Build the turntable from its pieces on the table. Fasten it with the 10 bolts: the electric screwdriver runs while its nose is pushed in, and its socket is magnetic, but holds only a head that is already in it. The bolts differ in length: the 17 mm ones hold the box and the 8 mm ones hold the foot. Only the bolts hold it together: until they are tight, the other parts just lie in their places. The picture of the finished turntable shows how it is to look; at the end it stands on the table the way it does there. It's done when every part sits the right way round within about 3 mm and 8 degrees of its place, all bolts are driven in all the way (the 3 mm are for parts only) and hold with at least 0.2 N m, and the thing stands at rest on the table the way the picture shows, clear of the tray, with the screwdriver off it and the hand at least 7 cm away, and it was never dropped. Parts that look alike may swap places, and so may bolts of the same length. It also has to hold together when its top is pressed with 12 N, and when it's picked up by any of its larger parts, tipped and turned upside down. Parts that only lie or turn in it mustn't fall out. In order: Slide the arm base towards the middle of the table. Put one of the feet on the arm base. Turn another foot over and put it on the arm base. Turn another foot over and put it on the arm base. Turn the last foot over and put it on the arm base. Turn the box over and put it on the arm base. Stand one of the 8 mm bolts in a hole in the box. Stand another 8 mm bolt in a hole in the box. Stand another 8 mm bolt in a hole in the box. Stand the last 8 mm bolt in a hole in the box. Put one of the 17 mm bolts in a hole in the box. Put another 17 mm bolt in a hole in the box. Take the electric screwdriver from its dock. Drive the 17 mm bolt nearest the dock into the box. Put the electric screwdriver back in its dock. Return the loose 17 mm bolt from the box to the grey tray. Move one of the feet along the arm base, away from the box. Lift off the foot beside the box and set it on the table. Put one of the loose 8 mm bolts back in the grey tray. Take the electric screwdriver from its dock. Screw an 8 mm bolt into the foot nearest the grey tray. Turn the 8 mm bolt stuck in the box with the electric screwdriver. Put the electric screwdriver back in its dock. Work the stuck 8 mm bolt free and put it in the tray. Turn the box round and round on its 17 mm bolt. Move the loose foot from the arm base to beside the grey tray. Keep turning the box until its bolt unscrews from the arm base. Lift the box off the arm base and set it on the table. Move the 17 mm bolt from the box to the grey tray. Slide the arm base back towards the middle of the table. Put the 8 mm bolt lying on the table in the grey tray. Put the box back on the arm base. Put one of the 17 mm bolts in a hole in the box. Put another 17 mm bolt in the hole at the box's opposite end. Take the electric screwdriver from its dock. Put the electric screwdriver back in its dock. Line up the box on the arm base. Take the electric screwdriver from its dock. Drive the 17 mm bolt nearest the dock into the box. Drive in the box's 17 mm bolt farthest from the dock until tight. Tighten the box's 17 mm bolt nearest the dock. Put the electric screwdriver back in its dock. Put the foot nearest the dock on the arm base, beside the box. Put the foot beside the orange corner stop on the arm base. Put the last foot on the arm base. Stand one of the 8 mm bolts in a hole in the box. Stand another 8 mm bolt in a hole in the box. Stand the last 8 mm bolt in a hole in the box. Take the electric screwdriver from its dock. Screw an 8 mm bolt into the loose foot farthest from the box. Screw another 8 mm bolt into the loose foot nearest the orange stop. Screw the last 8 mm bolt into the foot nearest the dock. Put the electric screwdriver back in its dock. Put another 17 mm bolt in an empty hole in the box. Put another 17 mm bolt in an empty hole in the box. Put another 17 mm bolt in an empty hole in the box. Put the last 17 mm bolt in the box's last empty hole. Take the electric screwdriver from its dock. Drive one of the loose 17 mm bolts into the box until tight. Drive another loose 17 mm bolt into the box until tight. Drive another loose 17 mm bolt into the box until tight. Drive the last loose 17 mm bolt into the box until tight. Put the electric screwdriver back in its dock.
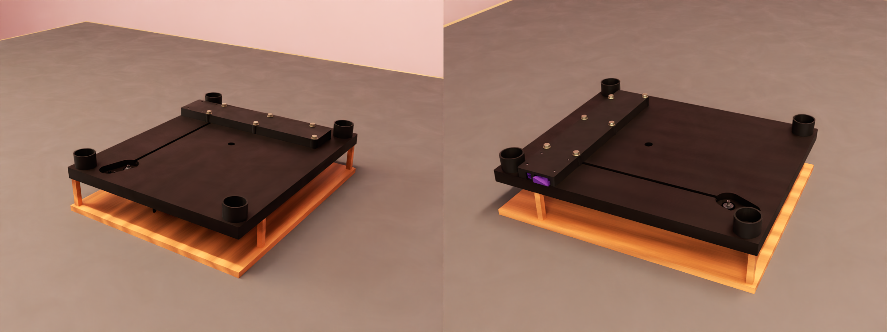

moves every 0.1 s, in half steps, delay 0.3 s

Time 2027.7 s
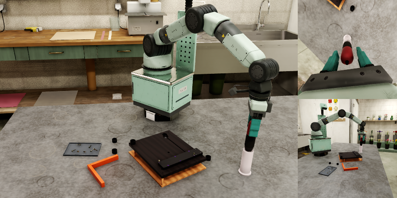C524 R599630477498600501522499598056e556541538

R494462501500504500500
R484452500500512500505
R458442498500528500500
R428448499500542500500
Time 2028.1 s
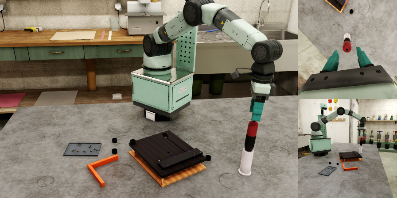C524 R598616477498600501524500597056e554536540

R402462502500556500500
R394480503500564500505
R388494501500572500500
R392498499500576500497
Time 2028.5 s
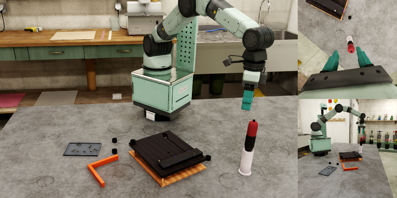C524 R586607477499600501548500587060e547526544

R396504499500576500500e473474517
R397512501500578500507
R404526501500576500500
R409540501498578501500
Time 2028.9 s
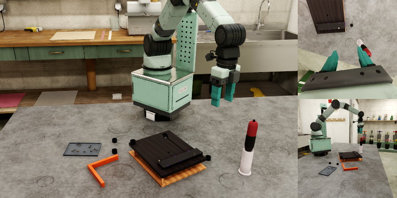C524 R561606477500600501590500544058e539519549

R423560502498578501500
R436576501500578500500
R450592501500578500500
R463600500500576500500
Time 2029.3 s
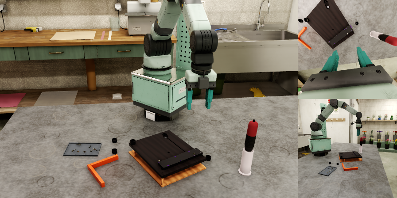C524 R545614477500600501600500497058e535517549

R475608500499574498500
R481608499497570499500
R484608500498564501500
R486598499500552500500
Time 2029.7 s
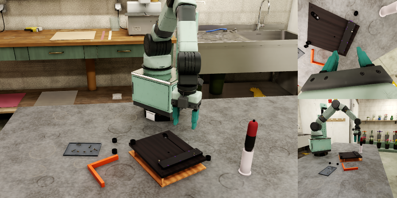C524 R537634477500600501584500446058e537525541

R488588500500538500500
R493568499497522499500
R497540499497510499500
R497518499500504500500
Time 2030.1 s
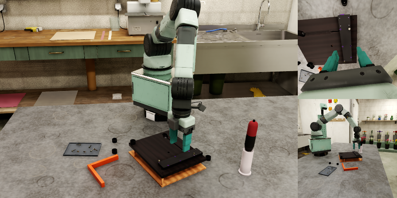C524 R534655477500600501557501418058e540537533

hold
hold
hold
hold
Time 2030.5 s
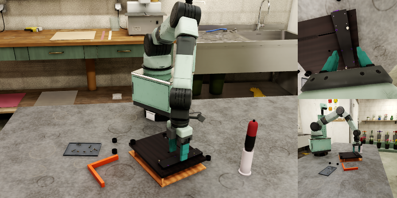C524 R533660477500600500553500415058e540541531

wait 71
R501508502500500500496
R499520503502502499500e506514494
R500528504
R501526502
R500520500
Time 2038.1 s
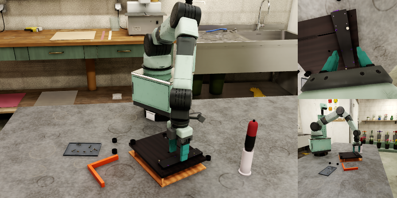C524 R533662477500600501552500415056e540542530

R499512498
R500506500
hold
R500500500500500500460
